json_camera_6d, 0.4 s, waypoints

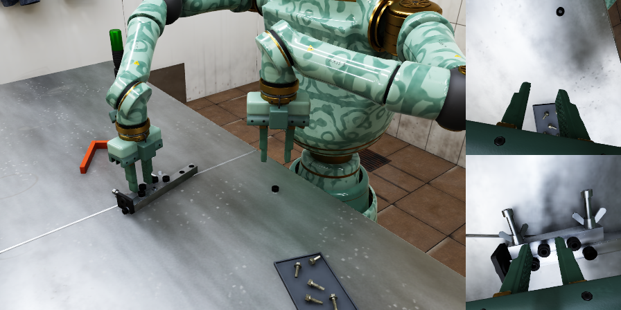R -205 60 1019, 1 86 52, 62 -41 67, 31. L 82 -1 878, 1 86 51, 100 2 -4, 34. Base. Camera 613, 0 -86 -51
{"right": {"position": [-0.205, 0.060, 1.019], "rotation": [-0.784, -0.318, 0.534, 0.621, -0.408, 0.669], "gripper": 0.031}, "left": {"position": [0.082, -0.001, 0.878], "rotation": [0.048, -0.513, 0.857, 0.999, 0.019, -0.044], "gripper": 0.034}, "base": [0.000, 0.000, 0.000]}

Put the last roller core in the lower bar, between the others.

{"right": {"position": [-0.209, 0.011, 1.029], "rotation": [-0.841, -0.278, 0.464, 0.541, -0.436, 0.719], "gripper": 0.022}, "left": {"position": [0.094, 0.013, 0.967], "rotation": [0.492, -0.442, 0.750, 0.871, 0.246, -0.426], "gripper": 0.034}, "base": [0.000, 0.000, 0.000]}
